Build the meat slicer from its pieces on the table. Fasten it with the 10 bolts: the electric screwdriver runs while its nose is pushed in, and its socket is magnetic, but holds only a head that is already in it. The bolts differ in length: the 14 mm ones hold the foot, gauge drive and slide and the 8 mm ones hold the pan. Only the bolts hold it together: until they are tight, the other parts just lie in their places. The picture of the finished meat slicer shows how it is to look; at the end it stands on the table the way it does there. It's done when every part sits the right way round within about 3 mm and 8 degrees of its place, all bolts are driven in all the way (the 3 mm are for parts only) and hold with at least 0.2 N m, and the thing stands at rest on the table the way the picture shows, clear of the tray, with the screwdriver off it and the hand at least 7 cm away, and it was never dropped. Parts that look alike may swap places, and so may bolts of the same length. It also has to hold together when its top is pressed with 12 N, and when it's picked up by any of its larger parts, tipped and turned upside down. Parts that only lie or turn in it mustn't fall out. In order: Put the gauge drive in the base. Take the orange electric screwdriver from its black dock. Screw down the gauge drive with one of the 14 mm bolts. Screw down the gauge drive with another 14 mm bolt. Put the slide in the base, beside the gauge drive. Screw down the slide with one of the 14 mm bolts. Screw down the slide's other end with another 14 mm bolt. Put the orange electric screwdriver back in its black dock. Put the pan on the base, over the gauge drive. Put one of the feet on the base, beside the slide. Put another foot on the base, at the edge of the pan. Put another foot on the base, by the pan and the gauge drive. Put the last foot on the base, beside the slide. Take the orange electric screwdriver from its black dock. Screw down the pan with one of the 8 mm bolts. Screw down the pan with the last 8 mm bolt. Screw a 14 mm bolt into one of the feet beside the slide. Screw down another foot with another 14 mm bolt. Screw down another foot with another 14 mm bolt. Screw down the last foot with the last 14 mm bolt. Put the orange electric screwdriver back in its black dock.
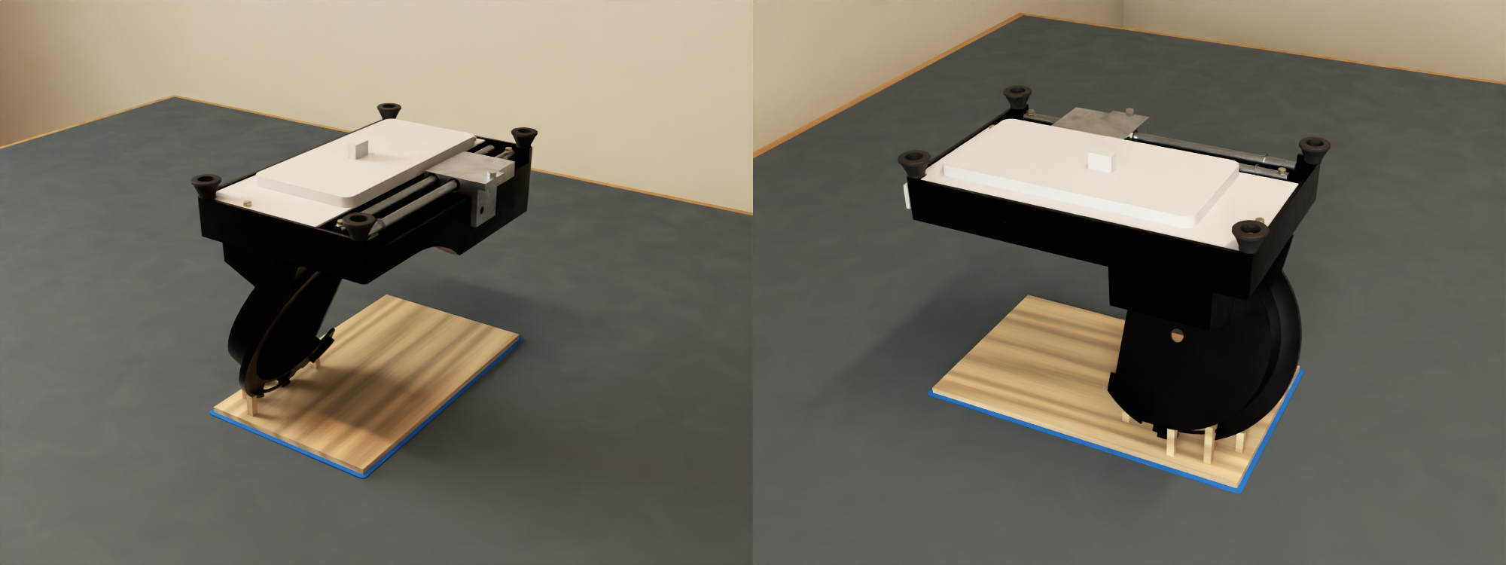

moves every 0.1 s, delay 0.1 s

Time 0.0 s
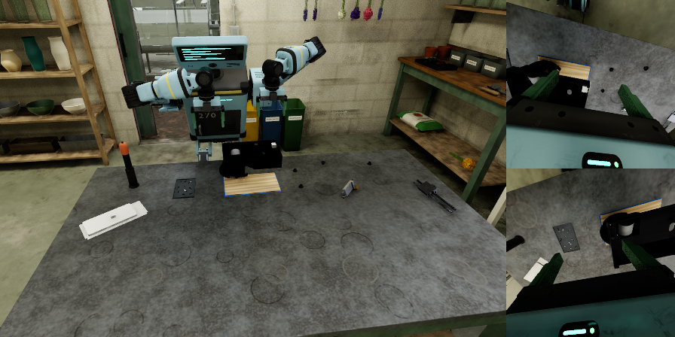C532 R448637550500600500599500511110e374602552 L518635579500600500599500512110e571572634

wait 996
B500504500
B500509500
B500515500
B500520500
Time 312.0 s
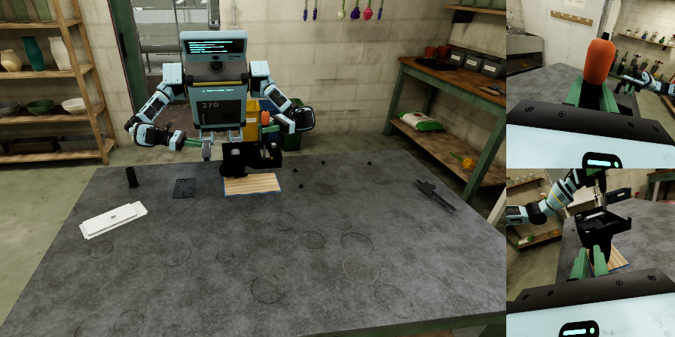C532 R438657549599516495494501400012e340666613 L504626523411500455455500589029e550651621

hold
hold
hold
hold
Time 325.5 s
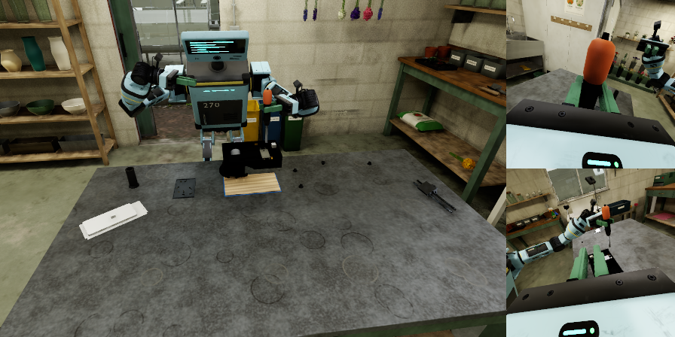C532 R440587548599516495495501400012e349628597 L506605523411500455455500589029e552638617

B504513500
B504515500
B504516500
B505518500
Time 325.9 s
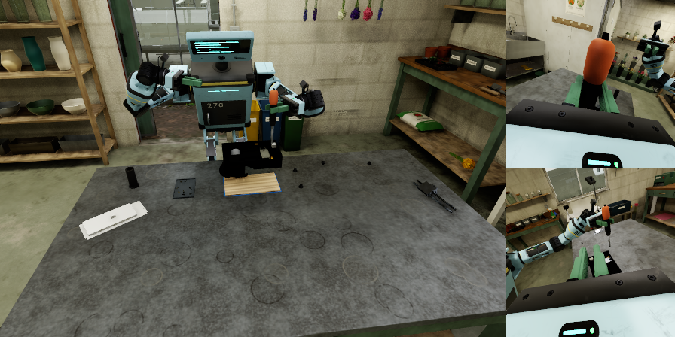C532 R447587547599516495495501400012e356628596 L513605522411500455455500589029e560638616

B505520500
B506521500
B507523499
B507525499
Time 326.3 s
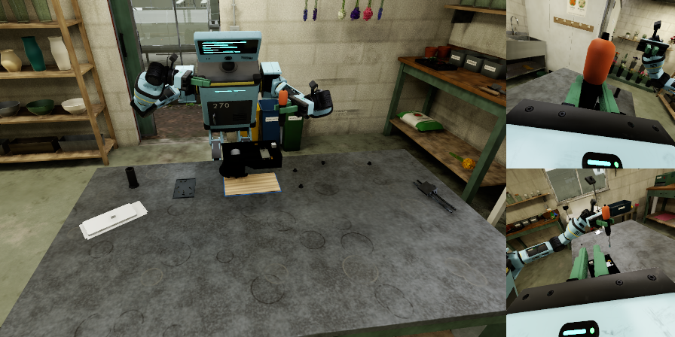C532 R455587546599516495495501400012e363628595 L521605521411500455455500589029e567638615

B507527500
B507529500
B508530500
B508531500
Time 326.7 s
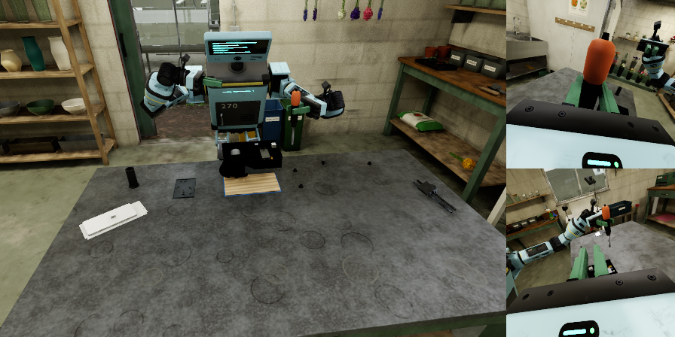C532 R467587544599516495494501400012e375628594 L534605519411500455455500589029e579638613

B509532500
B509533500
B509534500
B509536500
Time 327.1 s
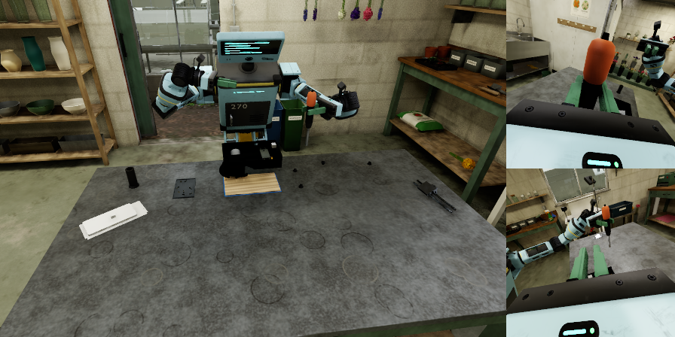C532 R482587542599516495494501400012e390628591 L548605516411500455455500589029e593638611

B510537499
B510537499
B510538500
B511538500
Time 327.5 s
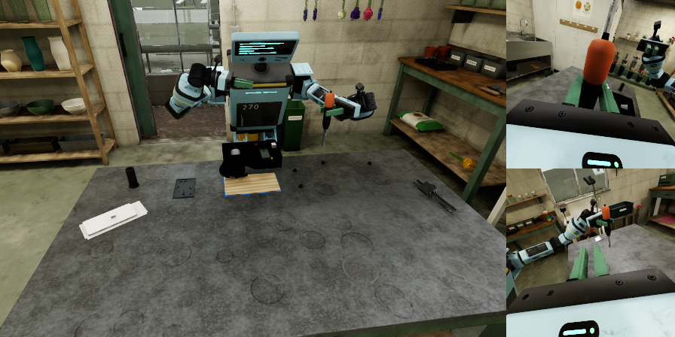C532 R499587540599516494494501400012e406628589 L565605514411500455455500589029e610638608

B511539500
R500500500 B511540500
B510540500
B511540499
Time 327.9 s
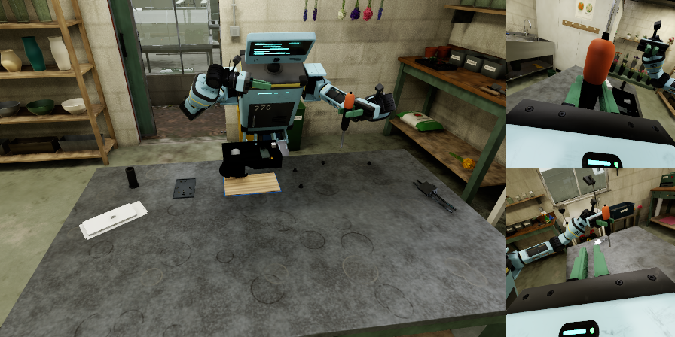C532 R517587537599516494494501400012e424628586 L583605511411500455455500589029e627638606

B511540499
B511539500
B510539500
B510540500
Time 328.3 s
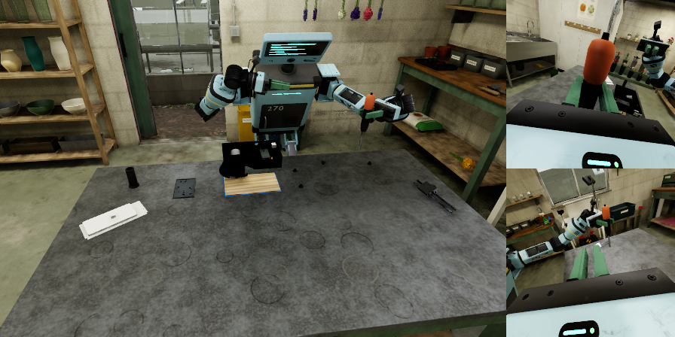C532 R534587534599516494494501400012e442628584 L601605508411500455455500589029e645638603

B510539500
B511539500
B511538499
B510538499
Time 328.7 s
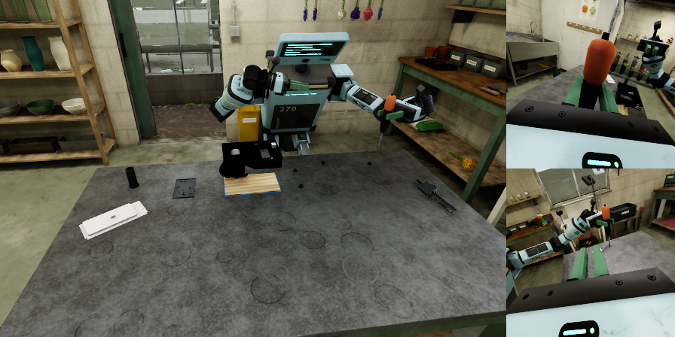C532 R552587532599516494494501400012e459628581 L618605506411500455455500589029e663638600

B510537500
B510536500
B509535500
B509534500
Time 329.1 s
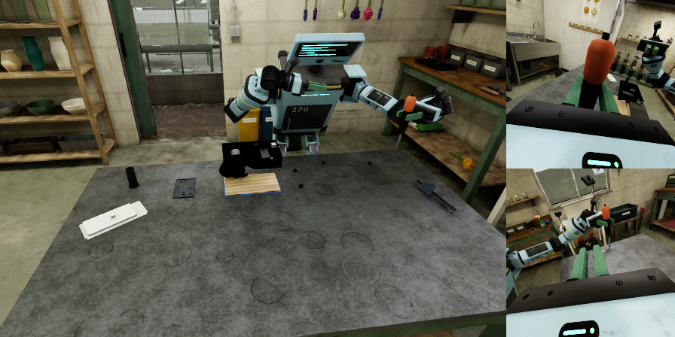C532 R569587529599516494494501400012e476628579 L635605503411500455455500589029e680638597

B509532500
B509532500
B508531500
B508529499
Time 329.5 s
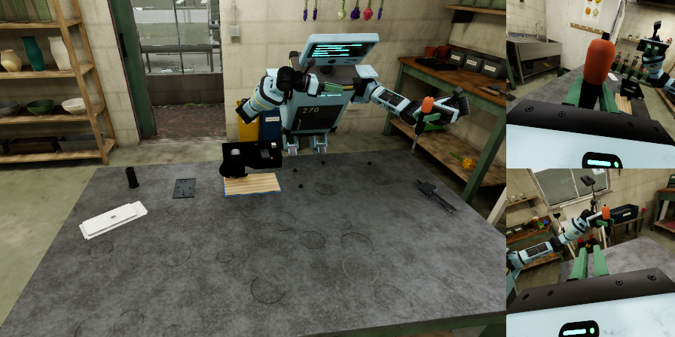C532 R585587527599516494494501400012e495628576 L651605501411500455455500589029e698638595

B507527499
B507526500
B507524500
B506523500
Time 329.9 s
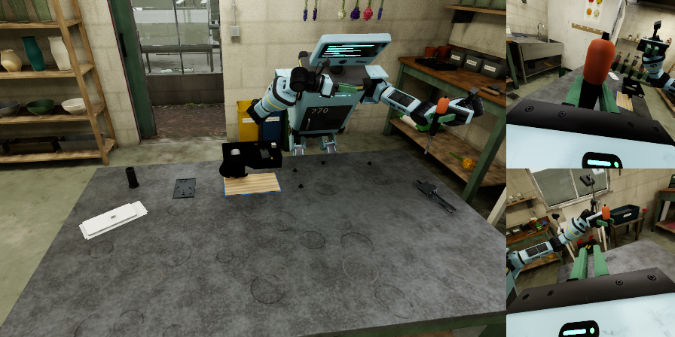C532 R596587525599516494494501400012e504628575 L662605499410500455455500590029e708638593

B505521500
B505520500
B505517500
B504515500
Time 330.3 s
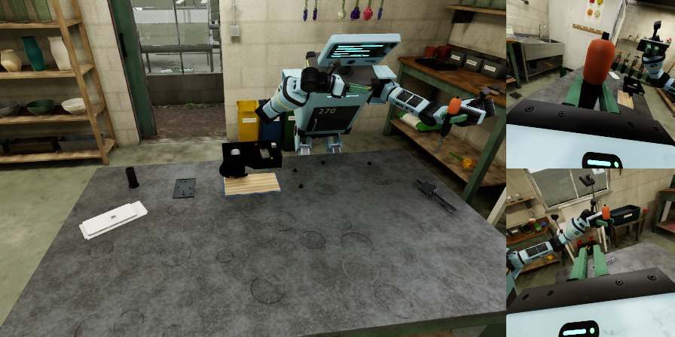C532 R605587524599516494494501400012e514628573 L671605498410500456456500590029e717638592

B504513500
B503512500
B503510500
B502508500
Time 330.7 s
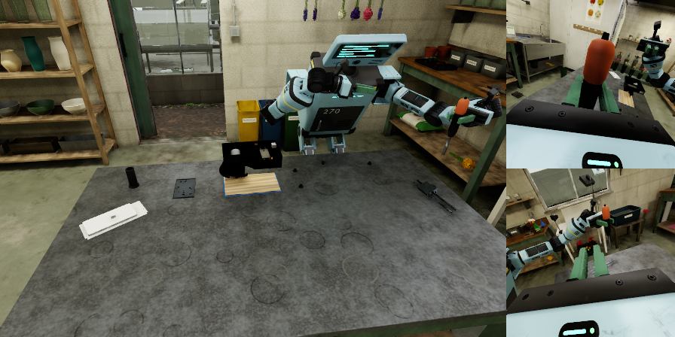C532 R611587523599516494494501400012e520628572 L677605497410500456456500590029e724638591

B501506500
B501504500
hold
hold
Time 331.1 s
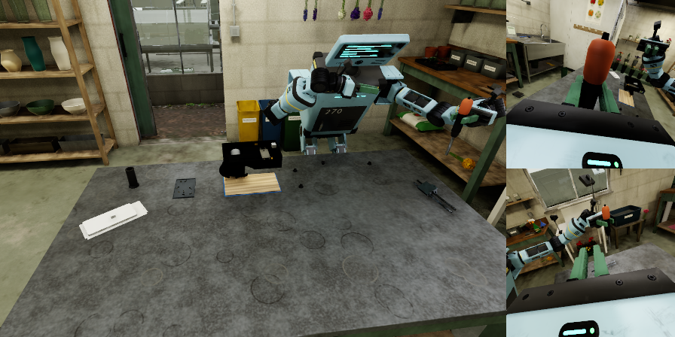C532 R613587523599516494494501400012e523628572 L679605497410500456456500590029e726638590

B500501500
B501502500
B501503500
B501504500
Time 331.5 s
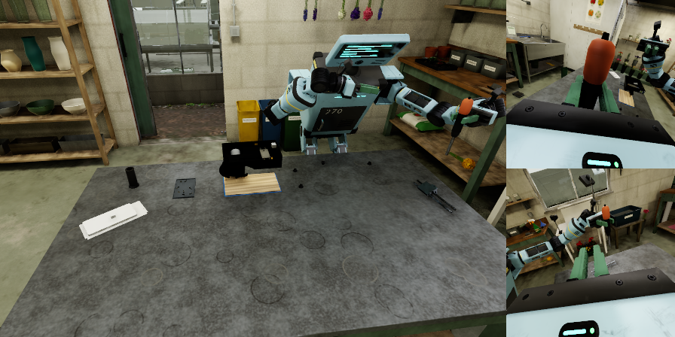C532 R614587522599516494494501400012e523628572 L680605496410500455455500590029e727638590

B501505500
B501506500
B502506500
B502507500
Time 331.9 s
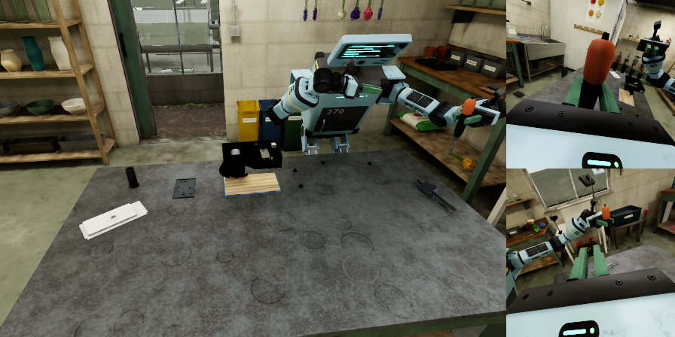C532 R616587522599516494494501400012e525628572 L682605496410500456456500590029e729638590

B502508500
B502508499
B503509499
B503509500
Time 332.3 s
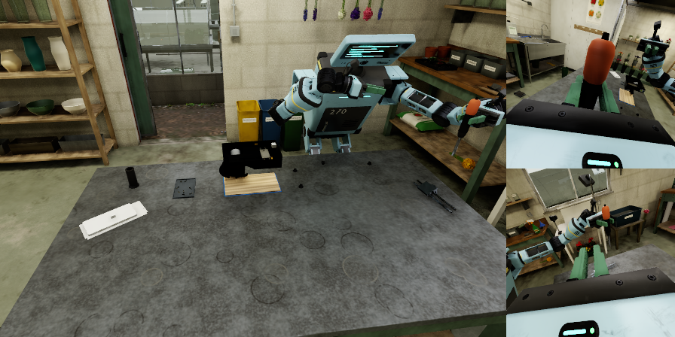C532 R619587522599516494494501400012e529628571 L685605495410500456456500590029e732638589

B502509500
B502510500
B503511500
B503510500
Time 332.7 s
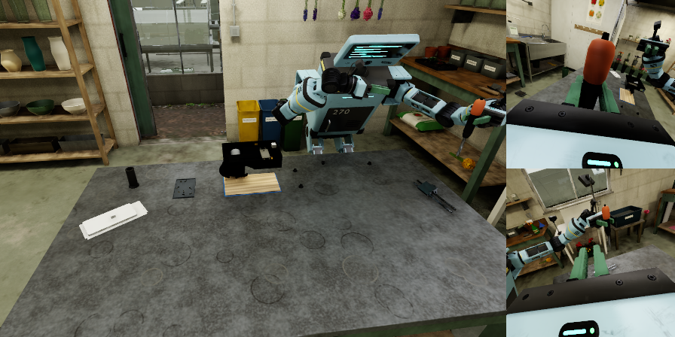C532 R624587521599516494494501400012e533628571 L690605495410500456456500590029e737638589

B503510500
B503510500
B503510500
B502510500
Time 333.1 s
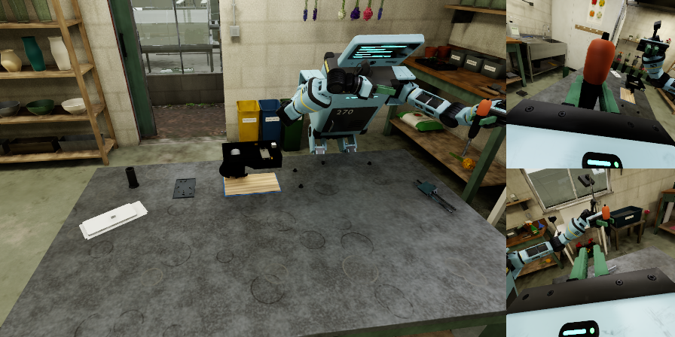C532 R628587520599516494494501400012e538628570 L694605494410500456456500590029e741638588

B502509500
B502509500
B502508500
B502508500
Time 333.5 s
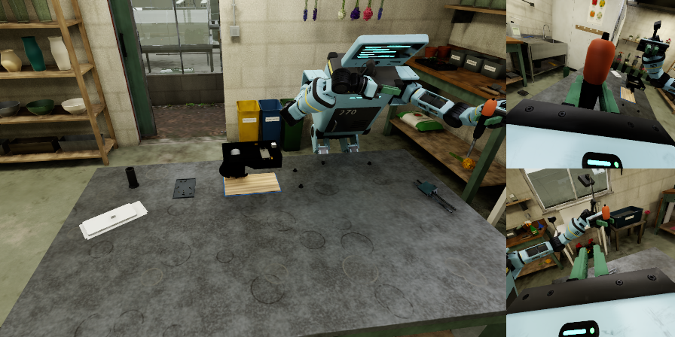C532 R632587520599516494494501400012e542628569 L699605493410500456456500590029e746638587

B502508500
B502507500
B502505500
B502505500
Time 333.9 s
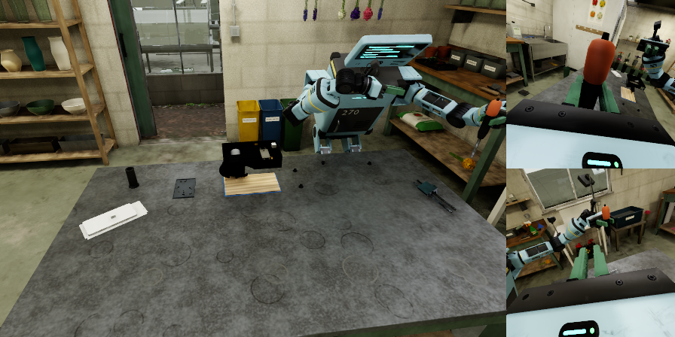C532 R636587519599516494494501400012e545628569 L702605493410500456456500590029e749638587

B501504500
B501503500
B501502500
B500502500
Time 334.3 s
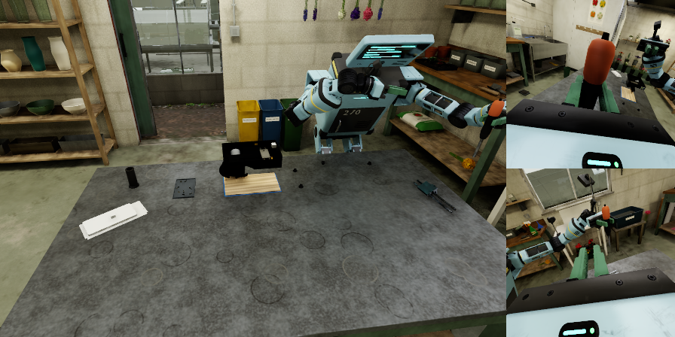C532 R638587519599516494494501400012e547628568 L704605493410500456456500590029e751638586

hold
hold
hold
hold
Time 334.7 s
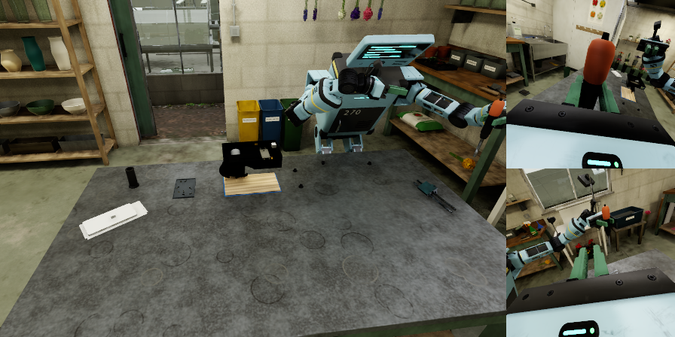C532 R638587519599516494494501400012e548628568 L704605493410500456456500590029e751638586

hold
hold
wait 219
R501502500501500500505
R503508500502501501500
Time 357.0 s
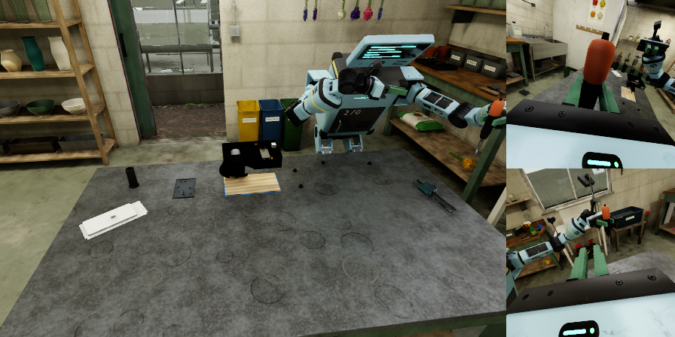C532 R638587519599516494494501400013e548628568 L704605493410500456456500590029e751638586

R508516499505502503518
R514525499508503505500
R519534499511504507500
R522540499513505508500
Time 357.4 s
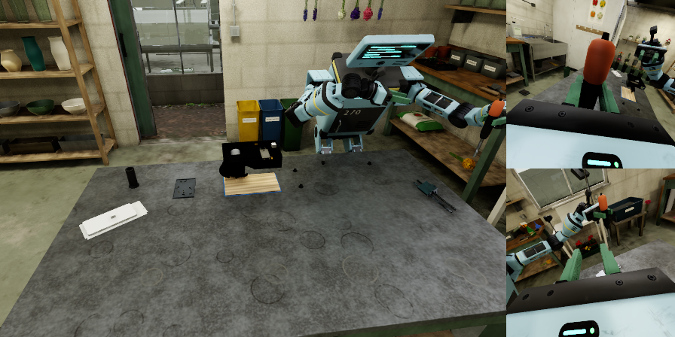C532 R643596518597522492490510401035e548630568 L704605493410500456456500590029e751638586

R523543499513505509500
R524544499513506509500
R524544499513507508500
R524543500513507508500
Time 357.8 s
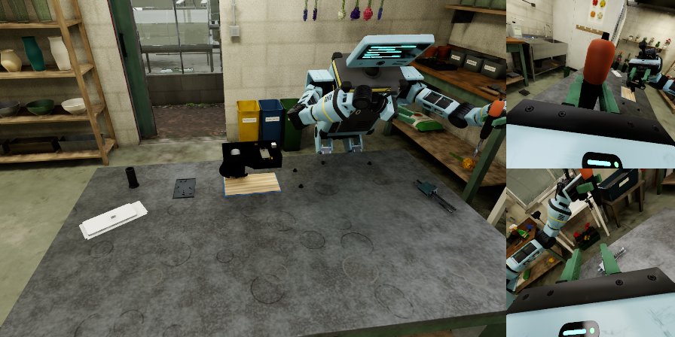C532 R653615518593536490479528406035e550632567 L704605492410500456456500590029e751638586

R524544500513508509500
R523544499512508508500
R522545499512509508500
R521544499512510508500
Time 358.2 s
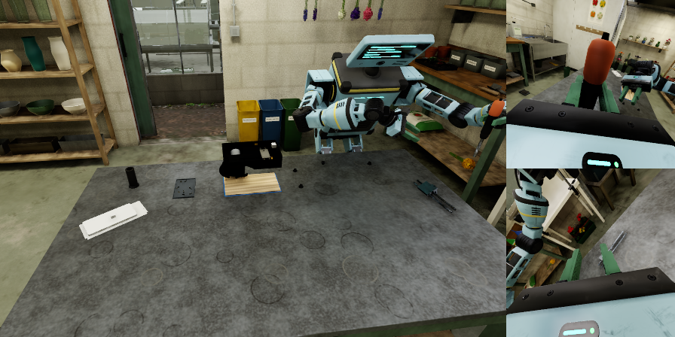C532 R664635517586549488464542417035e556634565 L704605493410500456456500590029e751638586

R522543500512510508500
R523543501512510508500e521500494
R523543500511510508500
R521544499511511508500
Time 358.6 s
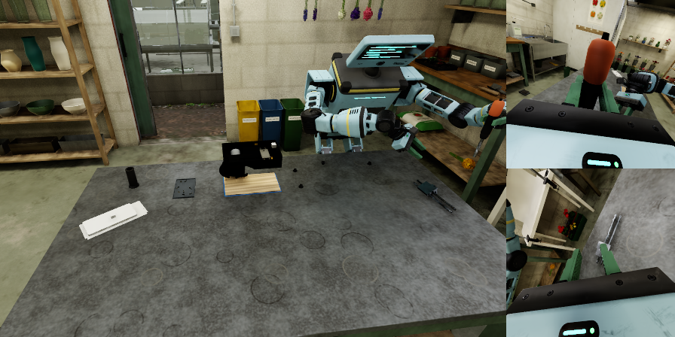C532 R674654517577562486447551433035e564635563 L704605492410500456456500590029e751639586

R521544499510511508500
R521544499510511508500
R522543500510512507500
R521543500509513507500
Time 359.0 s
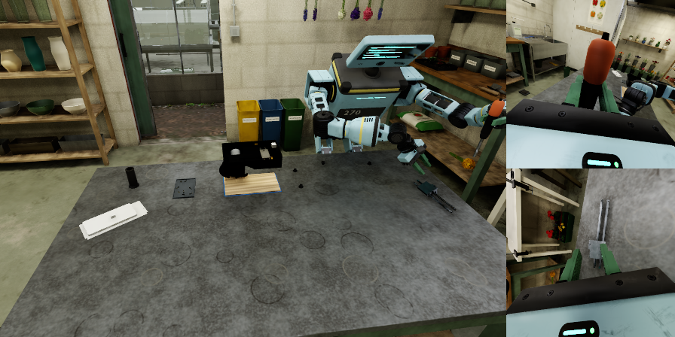C532 R683674516567573485431554452035e577638561 L704605493410500456456500590029e751639586

R520541500508512507500
R519537500507511507500
R515530500505509505500
R510520500504507503500
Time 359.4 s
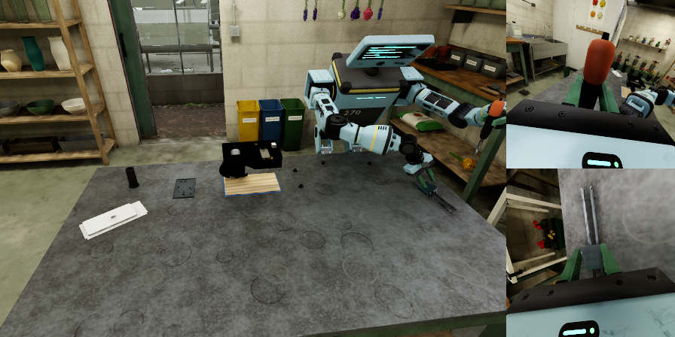C532 R692691516556581483419551472035e592642562 L704605492410500456456500590029e751639586

R504511499502504502500
R501504500
R500501500
hold
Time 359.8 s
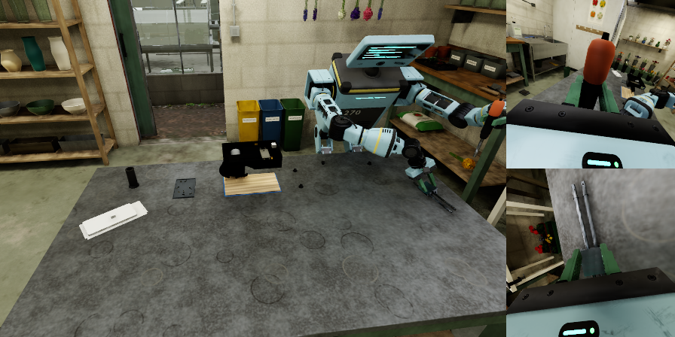C532 R694696516554583482416550477035e597644563 L704605493410500456456500590029e751639586

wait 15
R501502500
R503505499
R506509499
R508512498
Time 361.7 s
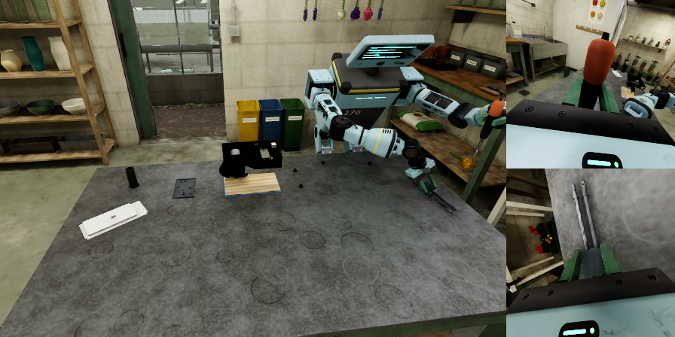C532 R694697515554583482416550477035e598644563 L704605493410500456456500590029e751639586

R507512497
R507510497
R505507498
R503505499
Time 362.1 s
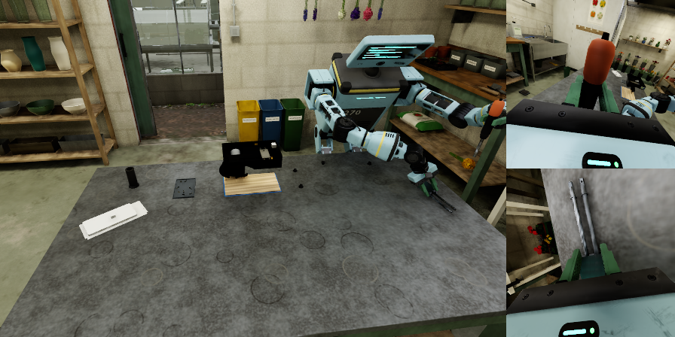C532 R698702514554583483416550477035e603647565 L704605492410500456456500590029e751639586

hold
hold
hold
hold
hold
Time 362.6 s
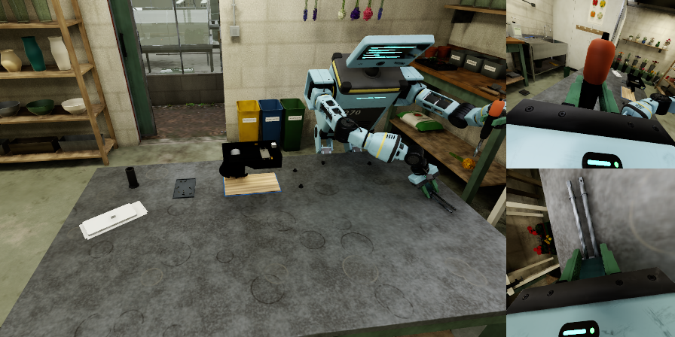C532 R698703514554583483416550477035e605648565 L704605493410500456456500590029e751639586

R500500500500500500465
hold
hold
hold
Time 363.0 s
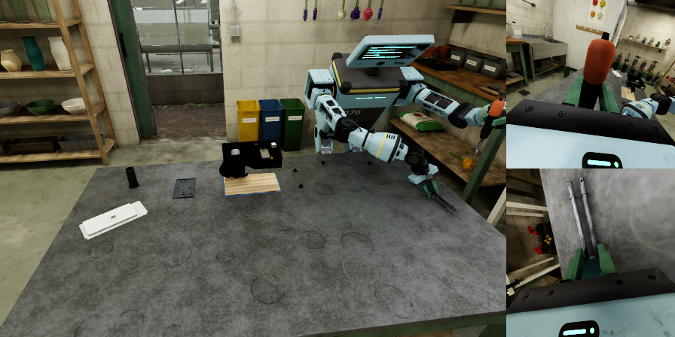C532 R698703514554582482416550477027e605647565 L704605493410500456456500590029e751639586

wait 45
R500497500
R500494500
R498487500500501500500
R495480501501502501500
R488472500503503501500
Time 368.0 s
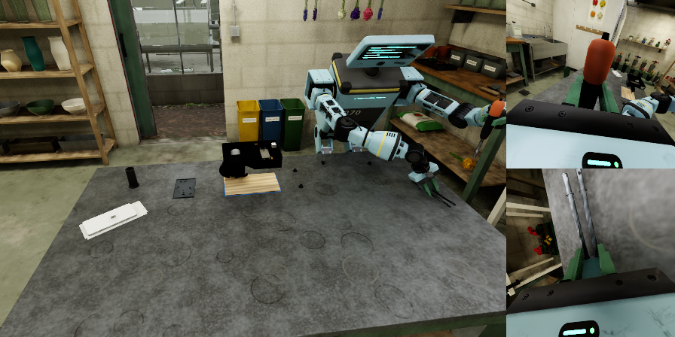C532 R697698514552583482415549478027e603645564 L704605492410500456456500590029e751639586

R482467501504505502500
R476466502505507503500
R473464503506508504500
R507510500499498499500
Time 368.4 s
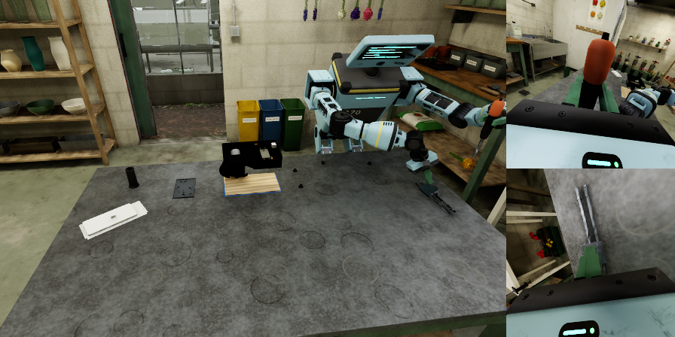C532 R689685514548586483413547489000e596638562 L704605493410500456456500590029e751639586

hold
hold
R500497498499500500500
hold
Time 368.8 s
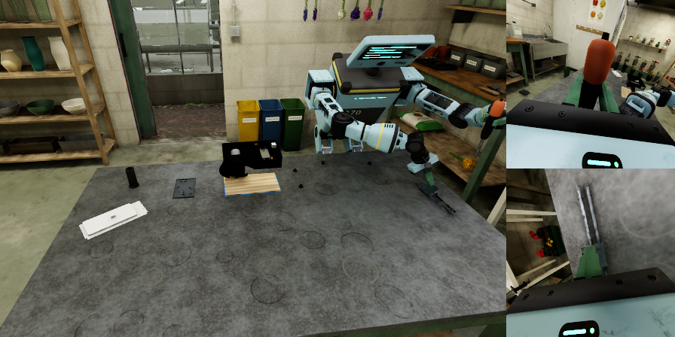C532 R693690514550585483414548485000e598640562 L704605492410500456456500590029e751639586

hold
hold
hold
hold
hold
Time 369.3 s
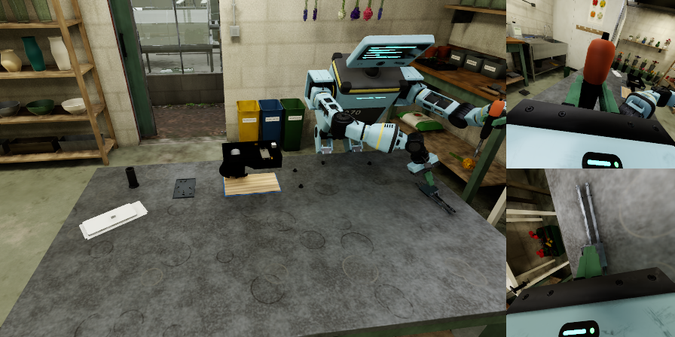C532 R693690514550585482414548485000e598640562 L704605493410500456456500590029e751639586

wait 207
R500500501499499500500
R500500501498496499500
R500501502497492499540
R501502503495487498540
